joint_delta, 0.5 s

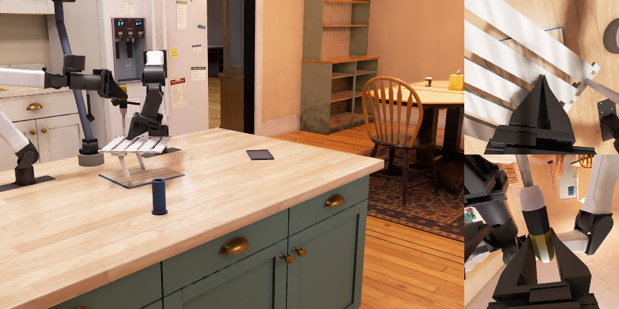R joints 69 -33 130 -1 91 0, 192 40 286, 37 92 -11, -93 37 0, 27. L joints 40 13 90 77 71 102, 262 7 148, -20 -26 -94, -88 47 6, 2. Camera 1772 -1031 548, -67 70 -25, 72 69 0

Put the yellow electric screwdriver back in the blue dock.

R499488473500500500490 L500500500500500500501
